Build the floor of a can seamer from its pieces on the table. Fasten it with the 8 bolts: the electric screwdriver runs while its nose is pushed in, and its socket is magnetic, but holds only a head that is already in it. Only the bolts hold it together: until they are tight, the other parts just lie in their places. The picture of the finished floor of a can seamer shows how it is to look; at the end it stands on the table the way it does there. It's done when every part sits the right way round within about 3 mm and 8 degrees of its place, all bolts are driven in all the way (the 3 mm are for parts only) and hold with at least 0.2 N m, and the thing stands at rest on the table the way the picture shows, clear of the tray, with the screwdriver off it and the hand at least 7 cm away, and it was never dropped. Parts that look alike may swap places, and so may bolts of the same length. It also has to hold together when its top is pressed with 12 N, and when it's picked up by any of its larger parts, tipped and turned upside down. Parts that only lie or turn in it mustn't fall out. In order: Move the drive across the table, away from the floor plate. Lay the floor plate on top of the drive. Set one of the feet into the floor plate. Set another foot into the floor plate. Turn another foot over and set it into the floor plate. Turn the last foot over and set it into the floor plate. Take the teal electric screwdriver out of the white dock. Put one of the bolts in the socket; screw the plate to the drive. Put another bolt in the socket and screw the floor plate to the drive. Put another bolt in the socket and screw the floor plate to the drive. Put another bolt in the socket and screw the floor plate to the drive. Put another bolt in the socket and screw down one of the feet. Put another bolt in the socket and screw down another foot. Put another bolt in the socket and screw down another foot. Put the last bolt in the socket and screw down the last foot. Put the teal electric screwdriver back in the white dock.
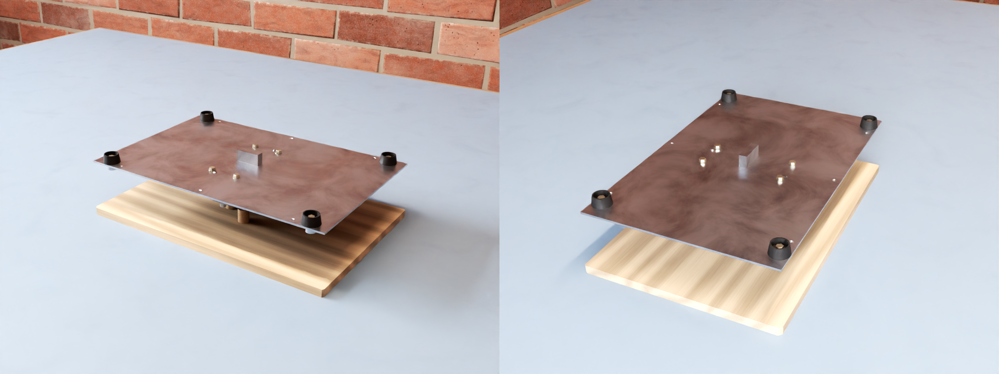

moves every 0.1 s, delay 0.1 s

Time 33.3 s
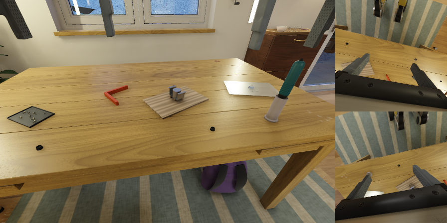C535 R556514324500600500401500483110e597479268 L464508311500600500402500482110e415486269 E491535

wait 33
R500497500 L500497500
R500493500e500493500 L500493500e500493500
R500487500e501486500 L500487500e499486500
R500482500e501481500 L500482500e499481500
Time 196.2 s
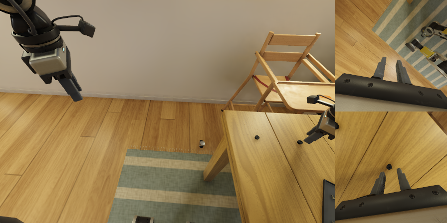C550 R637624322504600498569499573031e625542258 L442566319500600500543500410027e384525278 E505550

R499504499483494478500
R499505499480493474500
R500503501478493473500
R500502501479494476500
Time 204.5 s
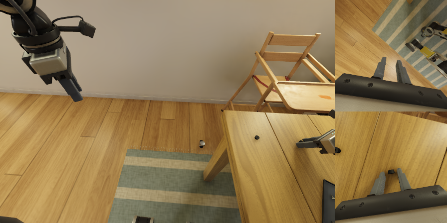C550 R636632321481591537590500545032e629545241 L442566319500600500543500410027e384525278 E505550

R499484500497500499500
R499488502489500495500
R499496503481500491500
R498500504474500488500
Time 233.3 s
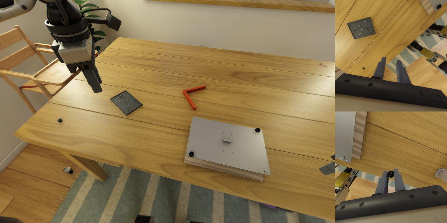C550 R613605286500600500594500534016e632524220 L453564325500600500533500406027e393523290 E505550

R493500511500496500500e501507512 L489500495500497500500 B500500463
R492500513500497500500 L488500494500497500500 B500500472
R491500514500497500500 L487501494500497500500 B500500480
R491500514500496499500 L486501493500496500500 B500500489
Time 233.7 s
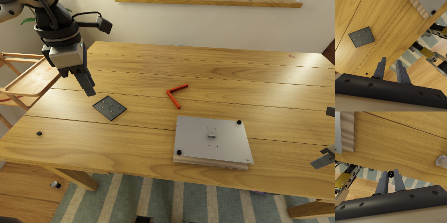C550 R610606291500600500592500538016e632530226 L448565322500600500538500407027e388524284 E505550

R491499514500496499500 L487499493500496500500
R491500513500497500500 L488499493500497500500
R493500509500498500500 L491500495500498500500
R496500505500498500500 L495500498
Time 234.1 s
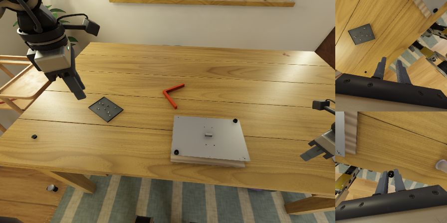C550 R606606297500600500590500543016e632535232 L443565319500600500542500409027e384525278 E505550

L499500499500499500500
hold
R500500500 L499500500
L499500500
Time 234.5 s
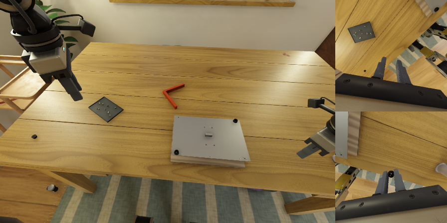C550 R605606298500600500590500545016e632535233 L442565319500600500543500410027e384525278 E505550

hold
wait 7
R499500500500499500500
R492500500500494500500
R482501501500487500500
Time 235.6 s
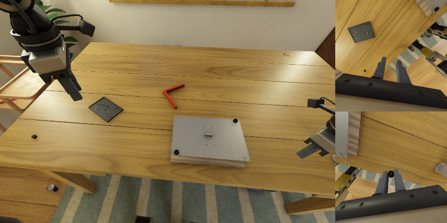C550 R604606298500600500588500548016e631536233 L442565319500600500543500410027e384525278 E505550

R468502501500479500500
R456504501500473500500
R451504501500469500500
R450503501500468500500
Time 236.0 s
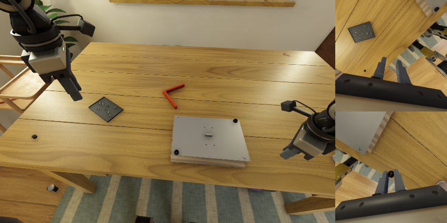C550 R587608298501600500564500577016e629543241 L442565319500600500543500410027e384525278 E505550

R450502500500468500500
R453503499500470500500
R466507499499476500500
R482510500500483501500
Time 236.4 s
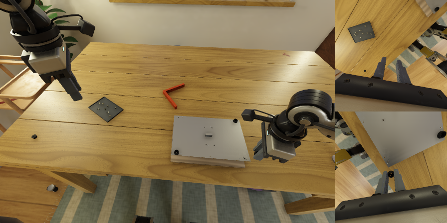C550 R569609298501600500528500596016e625551250 L442565319500600500543500410027e384525278 E505550

R493508501500491501500
hold
R500501500
hold
hold
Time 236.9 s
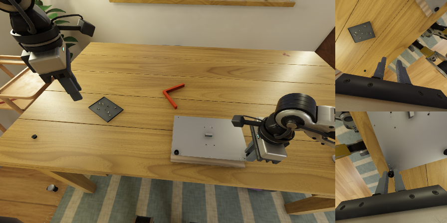C550 R566612298500600500517500599016e623554253 L442565319500600500543500410027e384525278 E505550

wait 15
R500501500
R499506501500499500500
R498511502
R499511501500499499500
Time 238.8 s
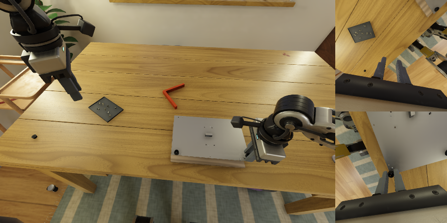C550 R566614298500600500516500599016e622556254 L442565319500600500543500410027e384525278 E505550

R500508500
R500505500
R499503500
R500502500
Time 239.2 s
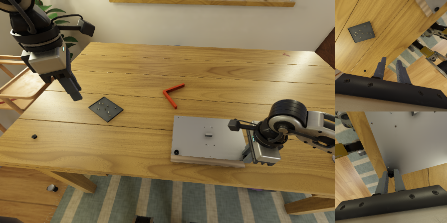C550 R566617298501600500516500599016e622557254 L442565319500600500543500410027e384525278 E505550

hold
hold
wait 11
R500501500
R500502500
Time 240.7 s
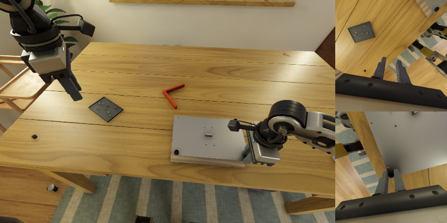C550 R566617298501600500516500599016e622557254 L442565319500600500543500410027e384525278 E505550

R500503500
R500503501
R499502500
hold
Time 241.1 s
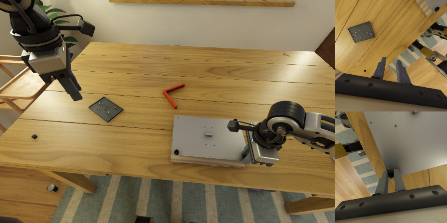C550 R566618299501600500516500599016e621557254 L442565319500600500543500410027e384525278 E505550

hold
R500500499
hold
R501501499
hold
R500501500500500500507
hold
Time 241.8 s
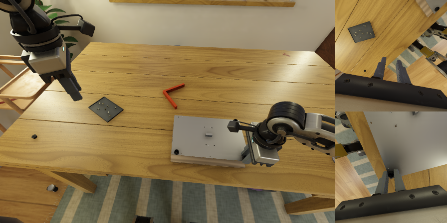C550 R566618298501600500516500599016e622557254 L442565319500600500543500410027e384525278 E505550

R500501500500500500515
R500500500500500500503
R500500500
hold
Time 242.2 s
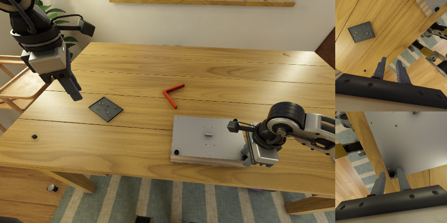C550 R566618298501600500516500599019e622557254 L442565319500600500543500410027e384525278 E505550

R500500500500500500508
R500498500
R500496500
hold
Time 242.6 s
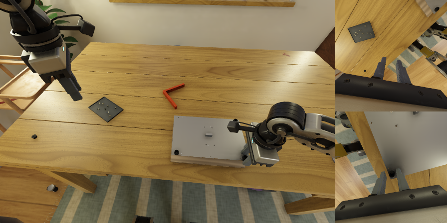C550 R566617298501600500516500599027e622557254 L442565319500600500543500410027e384525278 E505550

hold
hold
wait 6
Re498507497
hold
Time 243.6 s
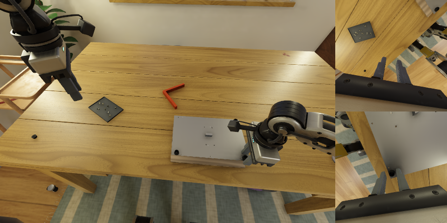C550 R566617298501600500516500599027e621558253 L442565319500600500543500410027e384525278 E505550

hold
hold
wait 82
R500494500 L494504501500499500500
R500486500 L485509502500498500500
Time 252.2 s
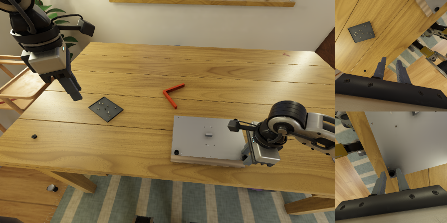C550 R566617298501600500516500599027e621558253 L442565319500600500543500410027e383525277 E505550

R502475503 L475516503500497500500
R504466506 L466523503500496500504
R507460507 L460528503500495500500
R508458508 L457529503500495500500
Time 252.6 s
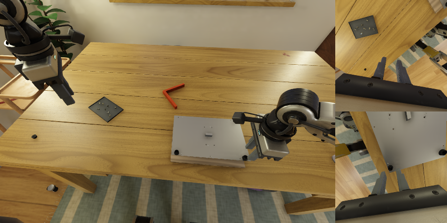C550 R566607299501600500516500599027e622555254 L432572320500600500547500412031e380527271 E505550

R509457509 L456529503500495500500
R510456509499500500500 L456529503500495500500
R510455508e502480508 L458529503501495500500
R510455508e504471507 L459529504501495500500
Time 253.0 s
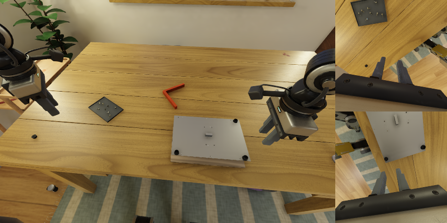C550 R571585303501600500516500599027e624546258 L411586321501600500555499416031e375530257 E505550

R510457507e504468506 L459530504500495500500
R509459505e503471505 L458531504500494501500
R506470504e502479503 L458529504500494501500
R505486504 L457528503500495500500
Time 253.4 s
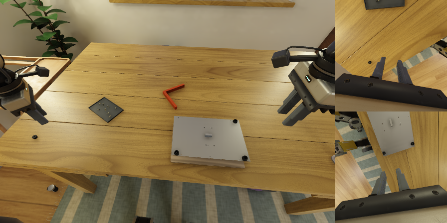C550 R575567306501600500516500599027e625534260 L392600323500600500562500421031e374531254 E505550

R503497503 L457528504501495500500
R501501501500500501500 L457529504501495500500
L458529505500495500500
L461528506500495501500
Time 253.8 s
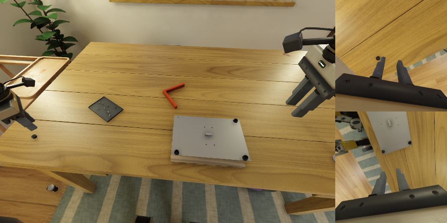C550 R576565307500600499516501599027e625533260 L373612324501600500567499426031e375533257 E505550

L470525505500496501500
L483520502501497500500
L493513501501498500500
R501500500
